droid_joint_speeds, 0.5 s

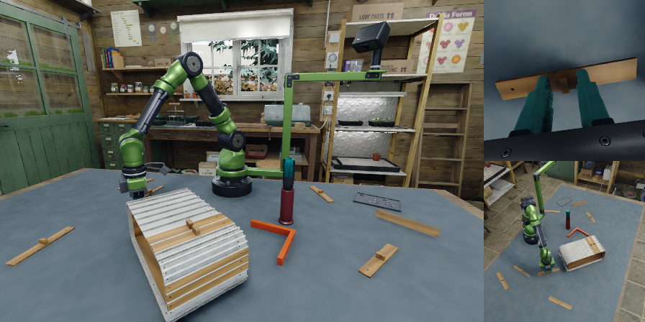R joints 41 28 0 117 -11 41 -1, 283 -240 21, 0 0 -100, 76 65 0, 30. Camera 864 198 366, -95 -17 -26, -18 98 0

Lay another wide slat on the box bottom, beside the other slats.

[0.00, 0.02, 0.00, 0.00, 0.00, -0.02, -0.01, 1.00]
